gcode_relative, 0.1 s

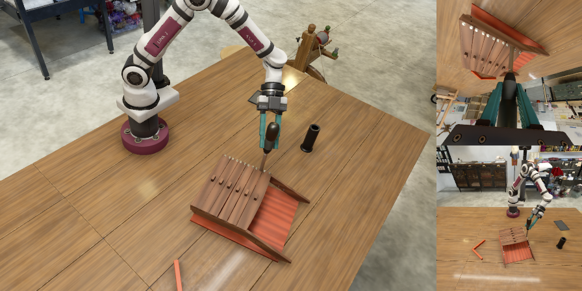R 428 118 199, 46 -54 -71, 76 65 0, 29. Camera 682 -484 829, -41 56 -72, 75 65 8

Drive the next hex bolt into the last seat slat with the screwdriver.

G91 G1 X-0.1 Y0.7 Z0.8 A0.0 B0.0 C0.0 S0.0
